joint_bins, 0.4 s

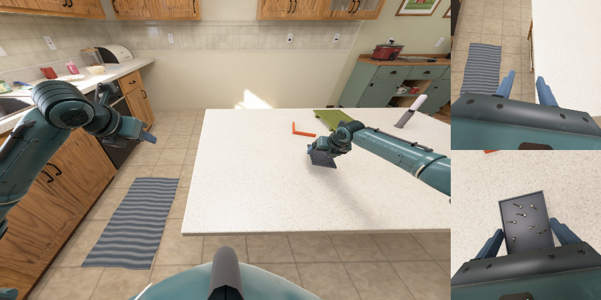R joints 72 51 -79 64 66 -56 -148, 645 -442 74, 48 -13 -87, -25 -97 0, 96. L joints 50 50 -26 125 55 -98 -144, 491 246 262, 64 -11 -76, -17 -98 0, 45. Torso joints 342. Base. Head 0 39. Camera 116 -1 521, 78 0 -63, 0 -100 0

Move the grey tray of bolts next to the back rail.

140 145 133 173 126 101 141 199 128 128 128 128 128 128 128 104 128 128 128 128 128 128
